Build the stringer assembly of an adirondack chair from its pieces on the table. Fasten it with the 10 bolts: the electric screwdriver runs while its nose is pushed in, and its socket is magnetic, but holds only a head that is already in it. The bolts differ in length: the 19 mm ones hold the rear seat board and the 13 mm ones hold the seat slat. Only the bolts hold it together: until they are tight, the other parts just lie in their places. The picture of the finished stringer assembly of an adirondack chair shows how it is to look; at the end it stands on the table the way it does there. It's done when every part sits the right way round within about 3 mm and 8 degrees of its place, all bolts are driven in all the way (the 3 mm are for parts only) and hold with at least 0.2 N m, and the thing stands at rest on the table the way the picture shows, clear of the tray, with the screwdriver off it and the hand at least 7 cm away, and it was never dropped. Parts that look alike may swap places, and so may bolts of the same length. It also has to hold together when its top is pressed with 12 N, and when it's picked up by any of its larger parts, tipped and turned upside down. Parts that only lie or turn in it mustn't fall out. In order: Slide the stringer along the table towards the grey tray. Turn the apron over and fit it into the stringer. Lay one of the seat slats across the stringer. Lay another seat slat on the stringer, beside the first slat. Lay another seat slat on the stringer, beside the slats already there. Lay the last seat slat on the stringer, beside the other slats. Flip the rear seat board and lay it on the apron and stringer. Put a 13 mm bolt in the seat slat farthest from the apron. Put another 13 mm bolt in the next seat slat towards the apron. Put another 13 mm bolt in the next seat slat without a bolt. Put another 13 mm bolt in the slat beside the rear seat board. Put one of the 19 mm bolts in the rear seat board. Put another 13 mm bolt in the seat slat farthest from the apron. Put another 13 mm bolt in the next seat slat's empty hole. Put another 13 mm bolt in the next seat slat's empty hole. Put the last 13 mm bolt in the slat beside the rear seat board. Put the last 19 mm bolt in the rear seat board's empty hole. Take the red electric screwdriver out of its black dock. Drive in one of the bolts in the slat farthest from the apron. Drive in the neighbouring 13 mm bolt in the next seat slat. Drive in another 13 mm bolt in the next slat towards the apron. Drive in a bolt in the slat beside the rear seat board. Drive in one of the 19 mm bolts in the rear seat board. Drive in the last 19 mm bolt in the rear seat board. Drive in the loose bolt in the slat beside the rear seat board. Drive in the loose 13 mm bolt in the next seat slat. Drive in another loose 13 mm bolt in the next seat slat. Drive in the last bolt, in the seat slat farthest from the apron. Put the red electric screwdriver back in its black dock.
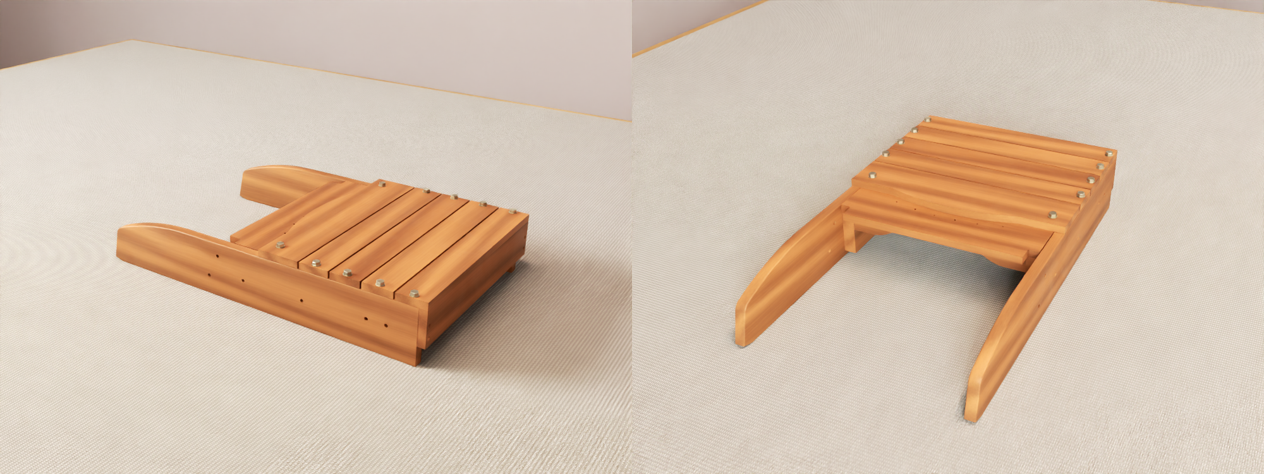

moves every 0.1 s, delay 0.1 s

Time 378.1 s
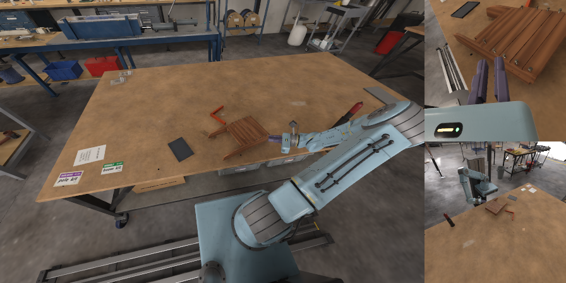C553 R574644369407520530531500595011e615563313

B500436501
B499434501
B499436501
B500440501
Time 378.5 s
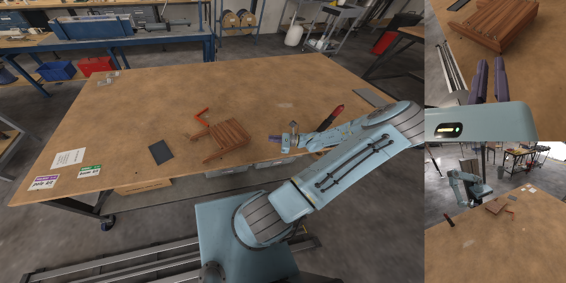C553 R573644369407520530531500595011e615563313

B500445501
B500451500
B500459500
B500467500
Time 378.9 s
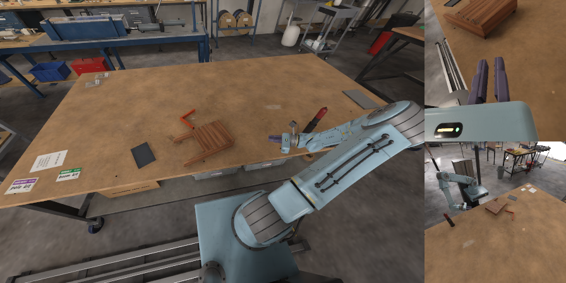C553 R574644369407520530531500595011e613563313

B500476501
B500486501
hold
hold
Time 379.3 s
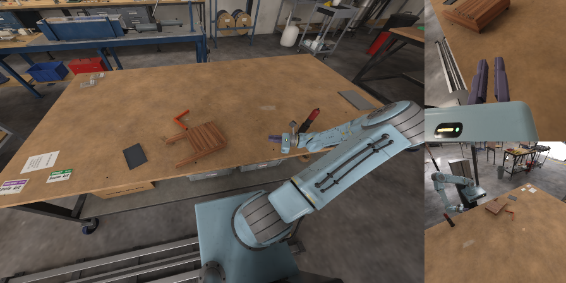C553 R573644369407520530531500595011e615563313

hold
hold
hold
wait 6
R503498496500498498535
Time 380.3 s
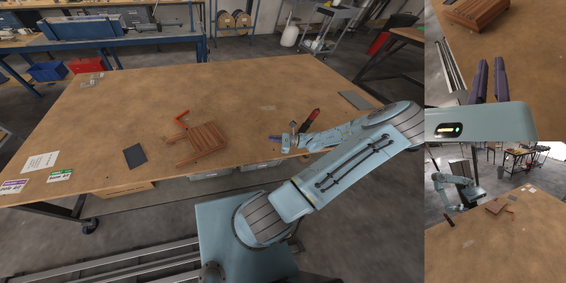C553 R574644369407520530531500595011e615563313

R511493485498494494500
R520488476497489489500
R529483473497483483500
R534478475497478479500
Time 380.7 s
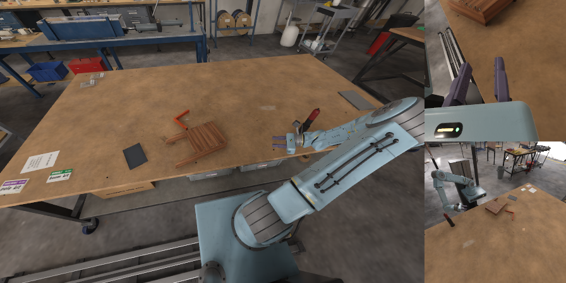C553 R578641364407529522523500597044e613558311

R536475481498476477500
R537473489501475476500
R536473497503476476500
R535473505505476476500
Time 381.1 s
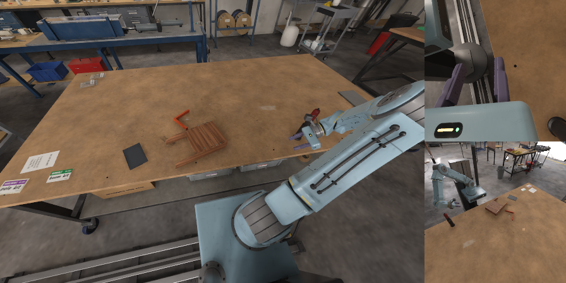C553 R592632356417555495493499600046e603546308

R534473512507475477500
R533473519509475478500
R531473527511476479500
R528473535513476480500
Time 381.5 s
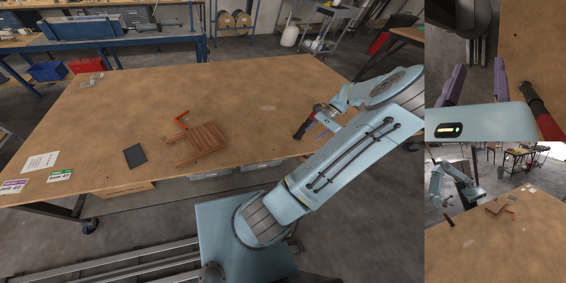C553 R609619360450583475454499589046e595540310

R525476539514477482500
R523478542514479484500
R520479545513482487500e499508514
R514482543511485490500
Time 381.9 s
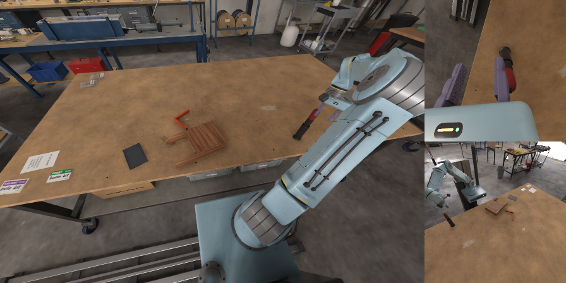C553 R620608376482597482427499568046e591540315

R508488533508490494500
R503493521505495497500
R501497510
R500500503501499499500
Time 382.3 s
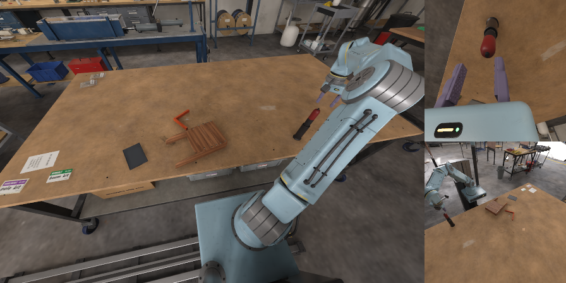C553 R624602390494599492417500556046e591544321

hold
R500500500
hold
R500506500
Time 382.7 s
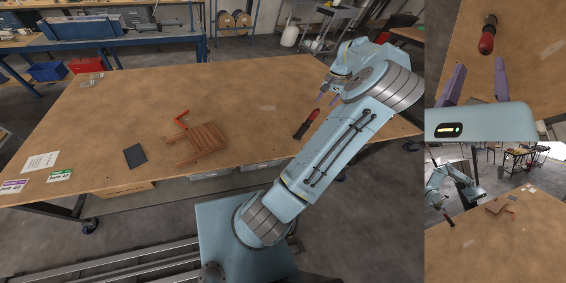C553 R624602390495600493417500555046e591544321

R499515500
R499522500
R500525500
R501525500
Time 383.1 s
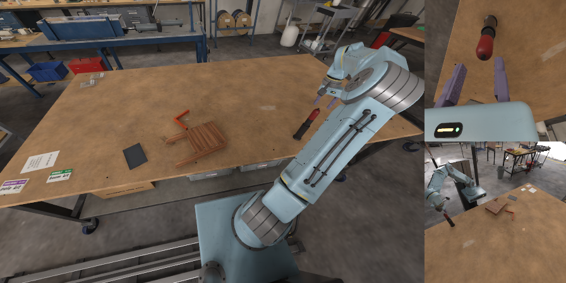C553 R624607390495600493417500555046e591544321

R501525500
R501526500
R501525500e509508501
R501521500
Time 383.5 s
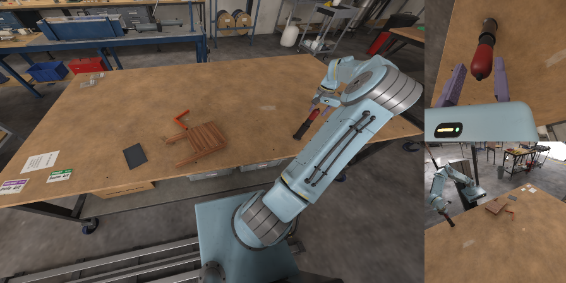C553 R624619390495600493417500555046e594547322

R502515499
R501509498
R501503499
hold
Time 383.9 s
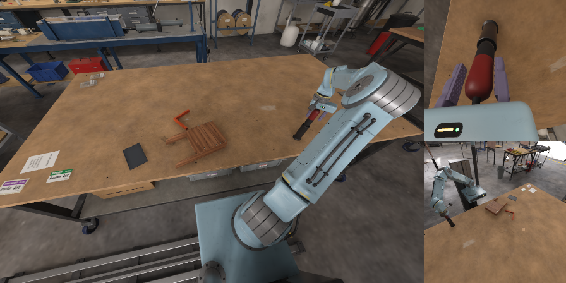C553 R625626390495600493417500555046e596549323

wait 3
R501499499
R501499499500500500460
R501500499500500500460
R500501500500500500460
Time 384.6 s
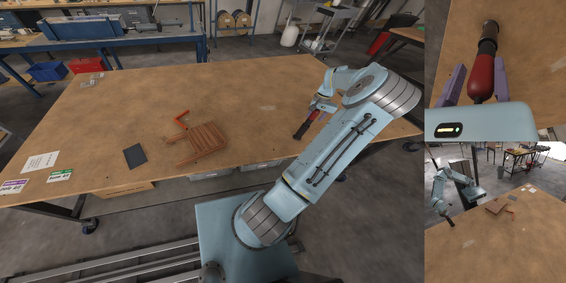C553 R625626390495600493417500556043e596549323

R500500500500500500469
hold
hold
hold
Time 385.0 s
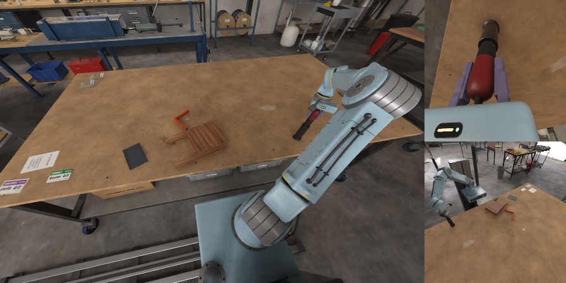C553 R625626390495600493417500556030e597549322

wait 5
R500496500
R500489500
R500476500
R500465500
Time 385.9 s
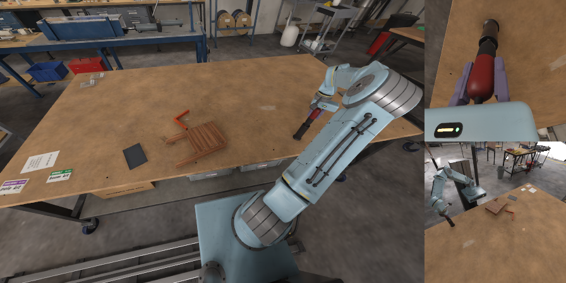C553 R625623390495600493417500556030e596549322

R500458499
R499455499
R499456499
R499457499
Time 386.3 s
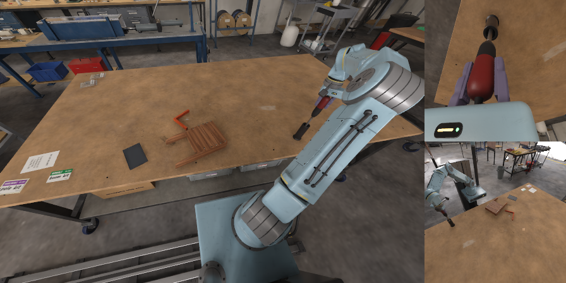C553 R625605389495600493417500556030e592544321

R486466497
R466481494e483480486
R452494492
R450502491
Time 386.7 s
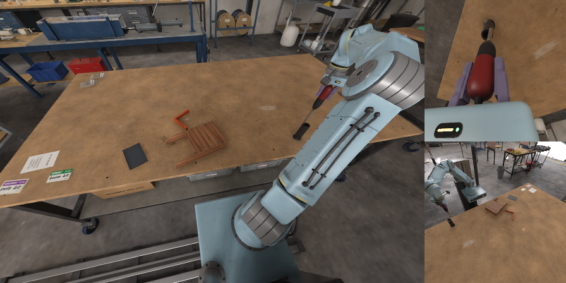C553 R615593388495600493417500555030e586538318

R450505492
R451505494
R450505494
R450505494
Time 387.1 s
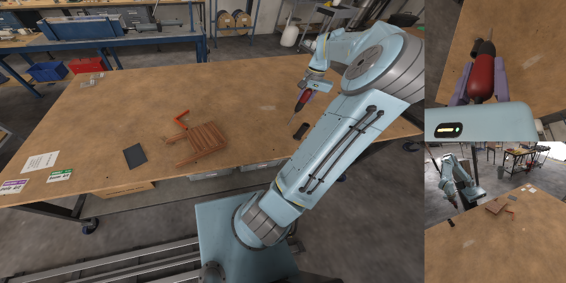C553 R594596384495600493417500556030e575529311

R450505493e482490491
R450506493
R451506493
R449505493
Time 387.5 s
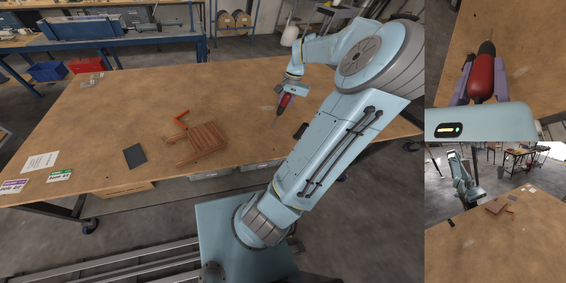C553 R572599381495600493417500556030e567524307

R449505492
R449505492
R449504492
R450504493
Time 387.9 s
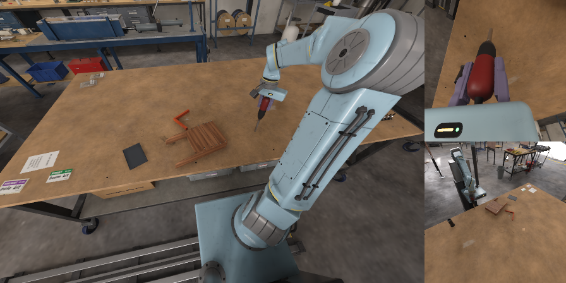C553 R550601378495600493417500556030e558521305

R450504493
R449504493e488499504
R450504493
R452505493
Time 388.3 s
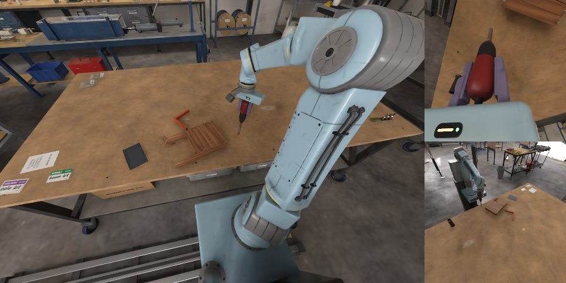C553 R530603375495600493417500556030e551520306

R464508494
R483512497
R497511499
hold
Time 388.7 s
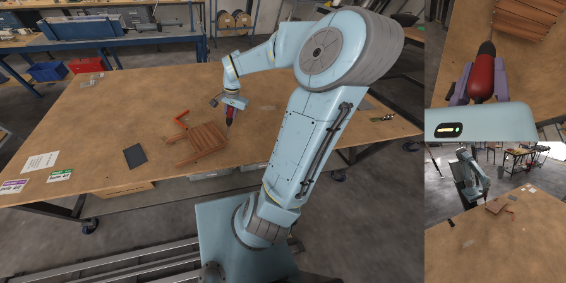C553 R515607372495600493417500556030e547521309

hold
R500499500
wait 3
R498502498
R494507496
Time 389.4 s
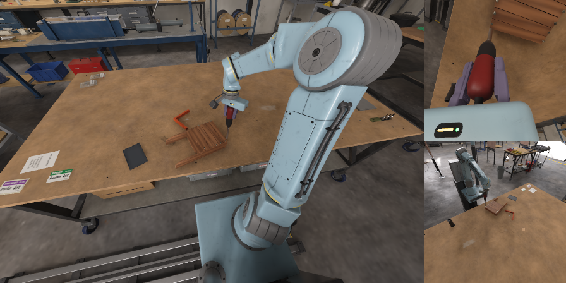C553 R515609372495600493417500556030e547521309

R494509495
R497507497
R500504500
R501503501
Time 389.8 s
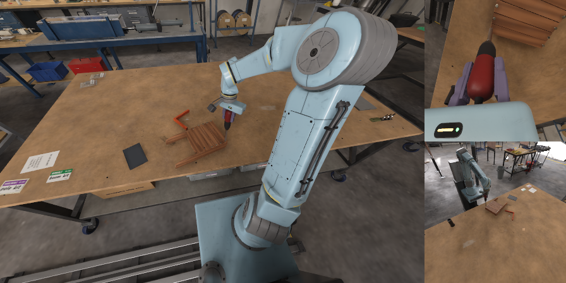C553 R513612371495600493417500556030e547522310

hold
R500501500
hold
hold
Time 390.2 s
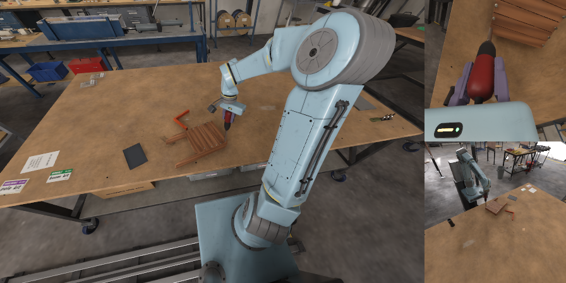C553 R513613371495600493417500556030e547522311

hold
R500502500
R500503500
hold
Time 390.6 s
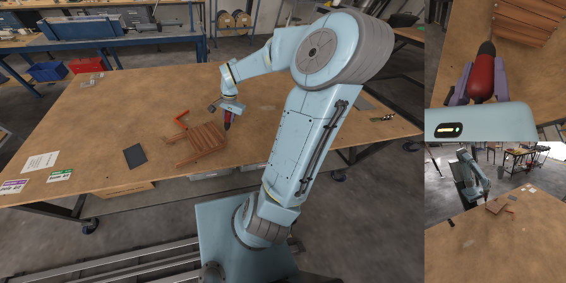C553 R513613371495600493417500556030e547522311

R500503500
hold
hold
hold
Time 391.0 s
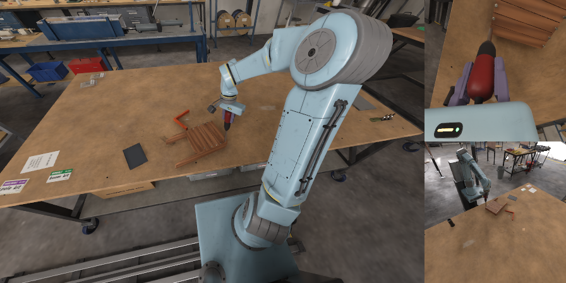C553 R513613371495600492417500556030e547522311

R501503500
hold
R501503500
R500504500
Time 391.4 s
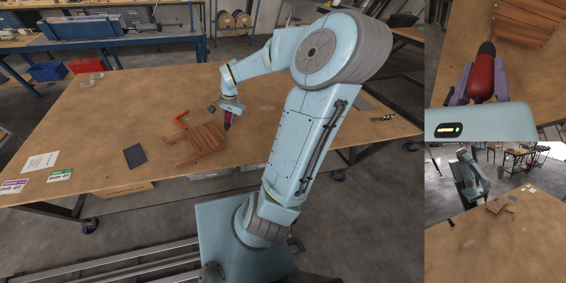C553 R513613371495600492417500556030e547522311

hold
R501503500
hold
hold
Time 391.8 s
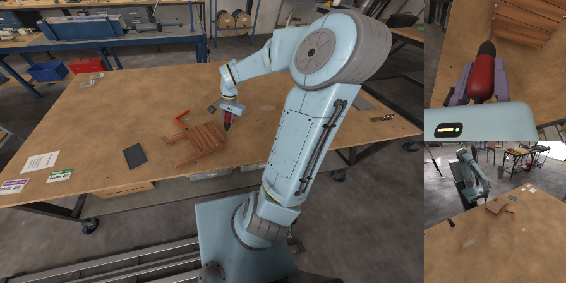C553 R513614371495600492417500556030e547522312

hold
hold
hold
hold
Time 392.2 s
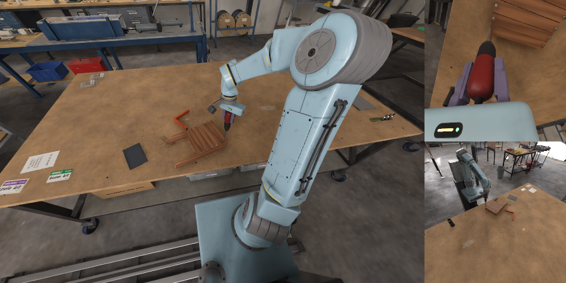C553 R514614371495600492417500556030e547522312

hold
hold
R500503500
hold
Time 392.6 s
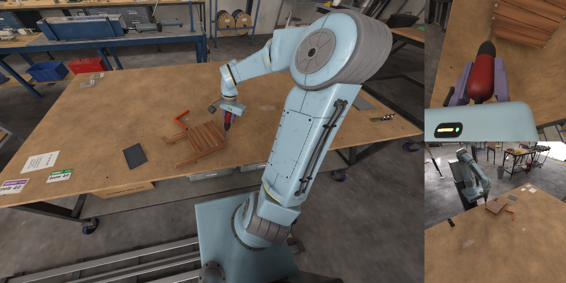C553 R514614371495600492417500556030e547522312

hold
hold
hold
R500503500
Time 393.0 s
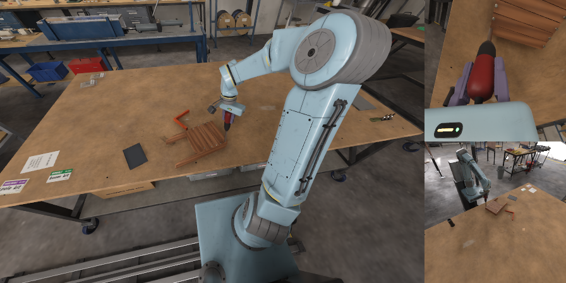C553 R513614371495600492417500556030e547522312

hold
hold
R500503500
hold
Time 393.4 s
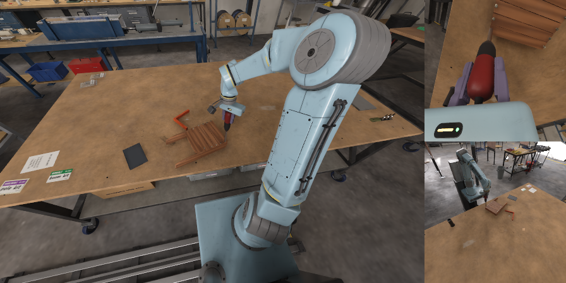C553 R513614371495600492417500556030e547522312

R500503500
hold
R500504500
hold
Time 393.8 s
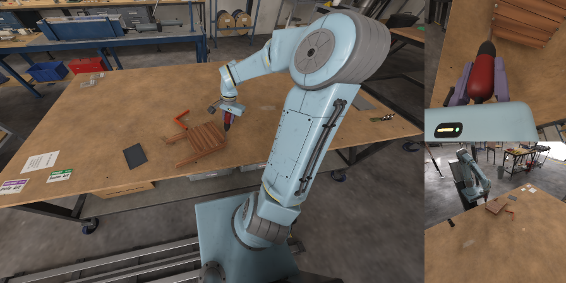C553 R513614371495600492417500556030e547522312

hold
hold
hold
hold
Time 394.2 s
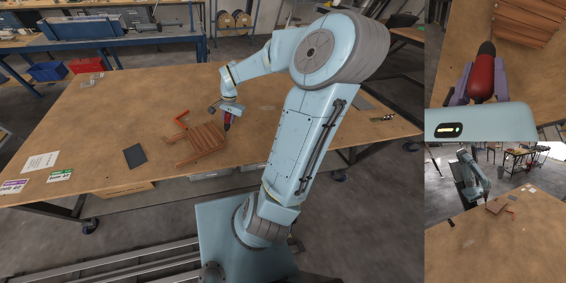C552 R513615371495600492416500555030e547522312

R501503500
R501504500
hold
R500504500
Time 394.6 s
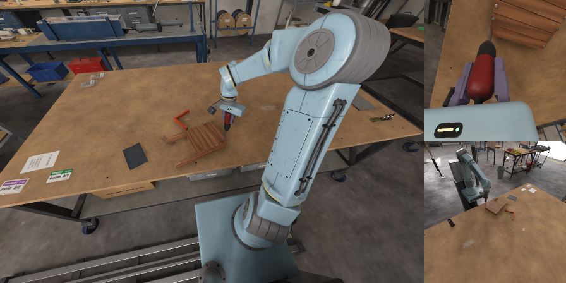C552 R513615371495600493417500556030e547522312

hold
hold
hold
R501504500
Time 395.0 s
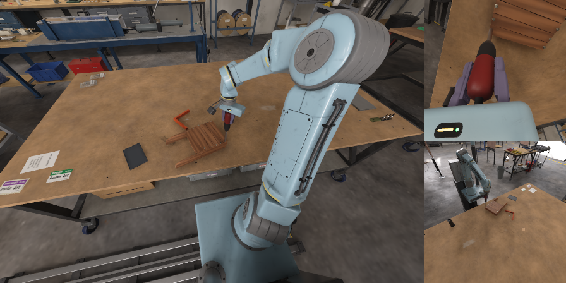C552 R513615371495600493417500556030e547523312

hold
hold
hold
hold
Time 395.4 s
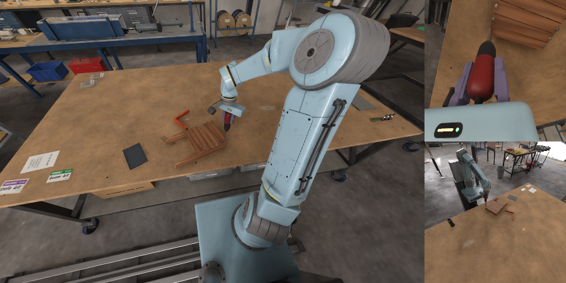C552 R513615371495600493417500556030e547523312

hold
hold
hold
hold
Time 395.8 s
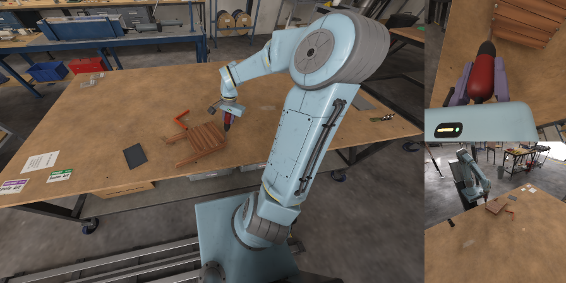C552 R513615371495600493417500556030e547523312

hold
hold
hold
hold
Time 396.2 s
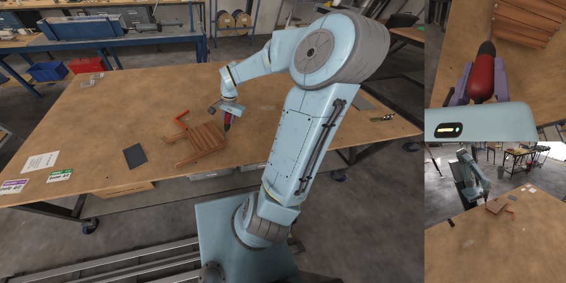C552 R513615371495600493417500556030e547523312

hold
hold
hold
hold
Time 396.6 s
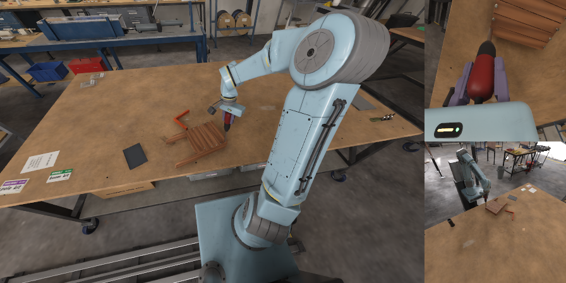C552 R513615371495600493417500556030e547523312

hold
hold
hold
hold
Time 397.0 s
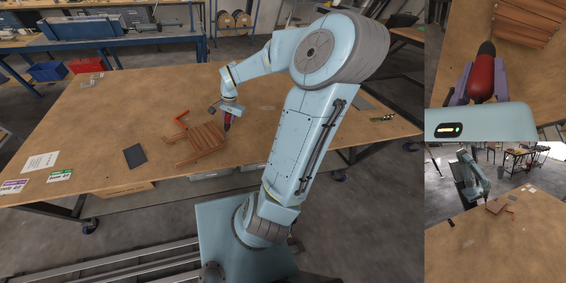C552 R513615371495600493417500556030e547523312

hold
hold
hold
hold
